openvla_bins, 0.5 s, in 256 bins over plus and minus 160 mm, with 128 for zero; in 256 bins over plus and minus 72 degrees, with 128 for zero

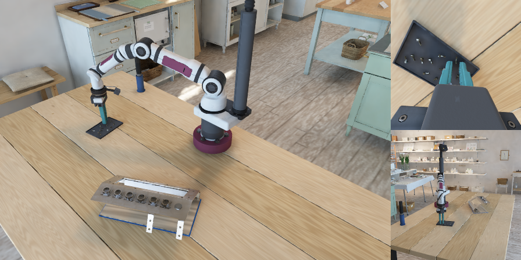R -432 -48 1476, 0 81 58, 1 -58 81, 13. Camera 850, 0 -81 -59

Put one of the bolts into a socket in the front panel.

128 134 132 128 128 128 40
